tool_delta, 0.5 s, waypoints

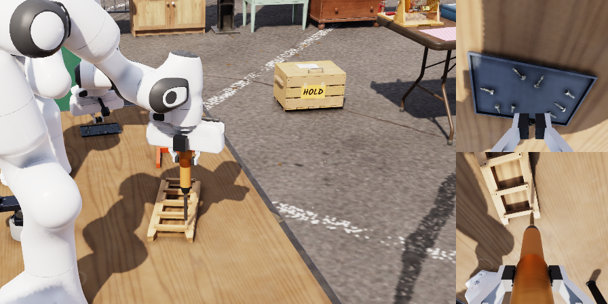R -95 699 1412, 0 100 1, 97 0 -24, 34. L -472 892 2125, 0 100 2, -87 1 -50, 6. Camera 940, 1 43 90, 100 -2 0

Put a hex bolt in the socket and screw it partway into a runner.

R500500499500499500466 L497504515500500497501
